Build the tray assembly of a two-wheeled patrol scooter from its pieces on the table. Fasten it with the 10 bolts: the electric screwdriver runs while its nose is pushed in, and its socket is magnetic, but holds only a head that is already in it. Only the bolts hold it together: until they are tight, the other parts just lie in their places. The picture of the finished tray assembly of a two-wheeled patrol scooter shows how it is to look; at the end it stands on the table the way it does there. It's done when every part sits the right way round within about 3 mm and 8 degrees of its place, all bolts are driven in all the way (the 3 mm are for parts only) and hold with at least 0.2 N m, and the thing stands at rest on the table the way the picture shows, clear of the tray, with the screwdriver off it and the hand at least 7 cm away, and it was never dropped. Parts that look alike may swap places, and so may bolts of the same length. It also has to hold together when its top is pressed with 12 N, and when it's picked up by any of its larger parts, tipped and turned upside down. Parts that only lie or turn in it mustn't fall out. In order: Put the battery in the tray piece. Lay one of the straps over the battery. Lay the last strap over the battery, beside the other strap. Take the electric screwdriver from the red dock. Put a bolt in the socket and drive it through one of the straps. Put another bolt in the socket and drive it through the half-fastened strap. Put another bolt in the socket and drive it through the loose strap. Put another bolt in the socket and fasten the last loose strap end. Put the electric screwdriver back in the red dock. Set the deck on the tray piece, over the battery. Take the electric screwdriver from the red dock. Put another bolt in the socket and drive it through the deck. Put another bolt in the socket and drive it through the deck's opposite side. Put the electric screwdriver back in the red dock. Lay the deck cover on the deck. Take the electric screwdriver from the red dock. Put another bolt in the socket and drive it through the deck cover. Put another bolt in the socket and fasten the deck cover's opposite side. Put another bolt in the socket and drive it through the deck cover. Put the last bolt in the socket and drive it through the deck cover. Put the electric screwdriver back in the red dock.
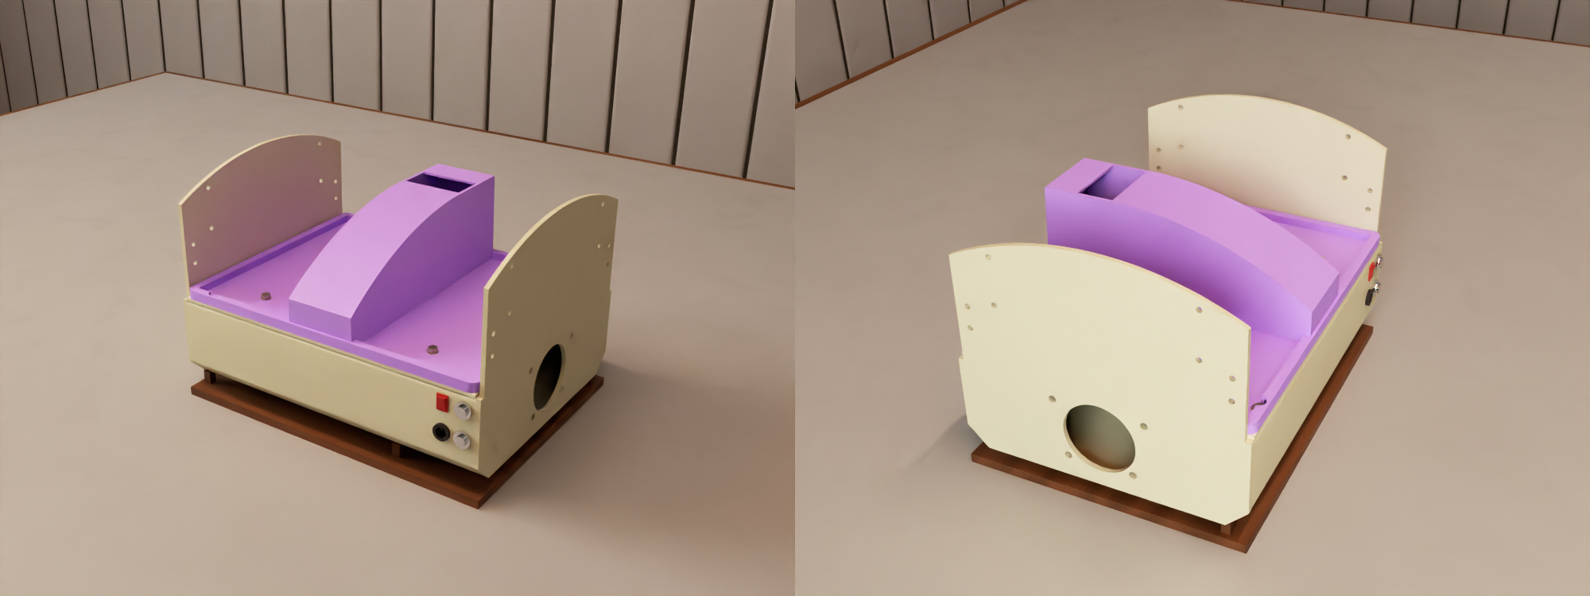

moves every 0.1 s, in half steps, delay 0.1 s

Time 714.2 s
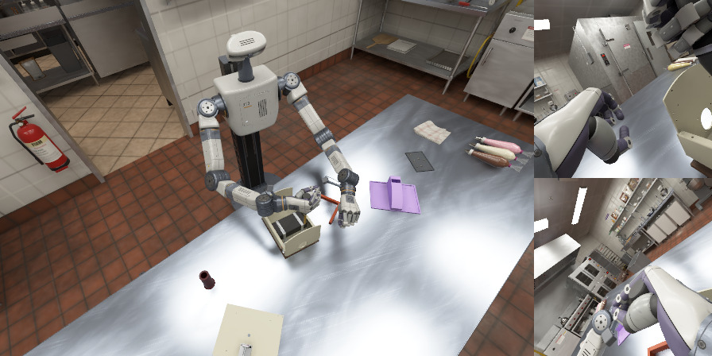C549 R537704411578497562562493422000t518531622i523543623m505541622r490539573l478538572e424730451 L559736387476574438498564577003t517466607i518440608m506457574r490460566l479461559e560727515

R511500514500502500500 L508500511500502500500 B503486506
R511498514 L508498511500502500500 B503486506
R508500511499504502500 L509498509500502500500 B503487505
R508498511 L507498508500504500500 B503488505
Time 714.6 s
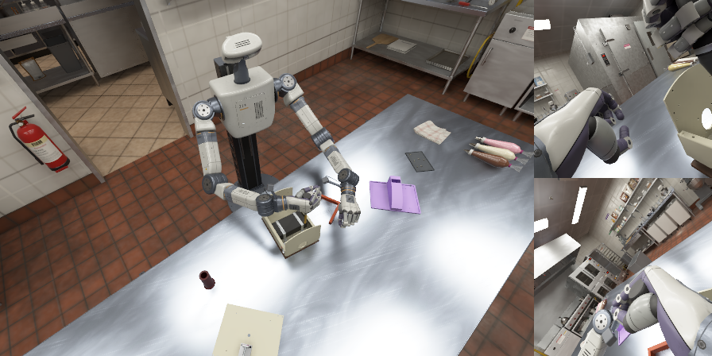C549 R537704411578497563562493422000t518531622i523543623m505541622r490539573l478538572e421731448 L559736387477575438498564577003t517466607i518440608m506457574r490460566l479461559e557727514

R509500509t501505499 L507500508 B502489505
R509498509 L507500508 B502490505
R506498510498502499500 L505498509500502500500 B502491504
R507498508 L506500507 B501491503
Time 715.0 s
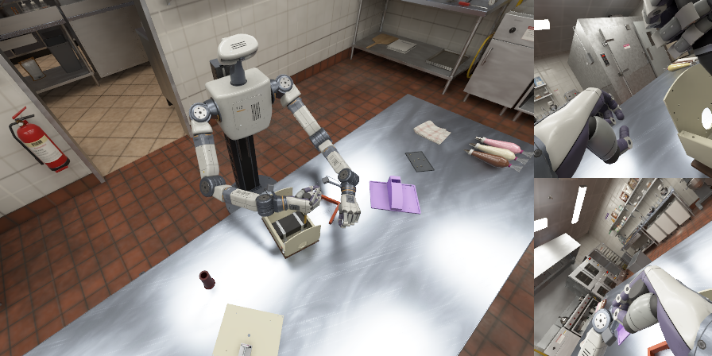C549 R537704411578497563562493422000t518531622i523543623m505541622r490539573l478538572e420731445 L559736387476575438498564577003t517466607i518440608m506457574r490460566l479461559e555727514

R506500507499502502500 L506500505 B501492503
R506498507e495494496 L505498504 B502493503
R505498504 L505500504 B501495502
R504498502 L504502502500502500500 B500496502
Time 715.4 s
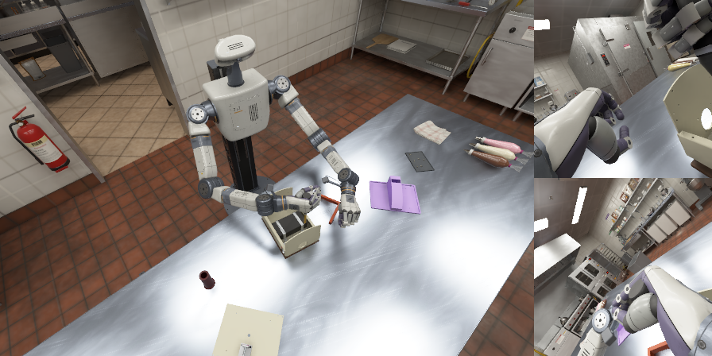C549 R537704411578497562562492422000t518531622i523543623m505541622r490539573l478538572e418731443 L559736387477575438498564577003t517466607i518440608m506457574r490460566l479461559e554727514

R503498504 L503498504 B501497501
hold
B500499500
R499500502
